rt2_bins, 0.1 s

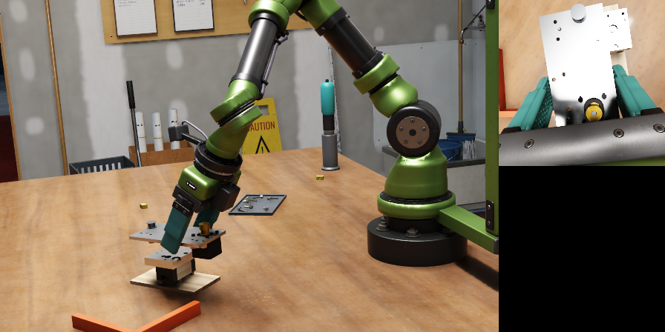R 407 55 101, 34 -35 -87, -71 -70 1, 72. Camera 561 1185 455, -22 -95 -22, -97 24 -7

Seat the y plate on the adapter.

0 128 121 127 128 128 128 87
